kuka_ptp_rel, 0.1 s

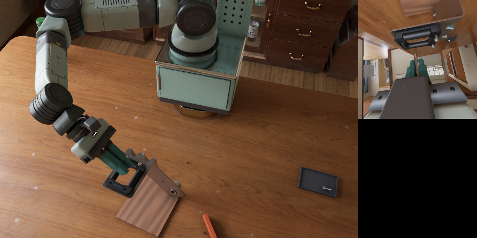R joints 71 88 89 98 137 -60 -66, 492 -77 250, 16 78 -61, -98 18 -2, 11. Camera 923 170 1002, -62 -16 -77, -26 96 1

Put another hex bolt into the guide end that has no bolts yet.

PTP_REL {A1 -0.42, A2 0.03, A3 -0.03, A4 -0.40, A5 -0.03, A6 0.02, A7 0.01}
GRIP(0.0)
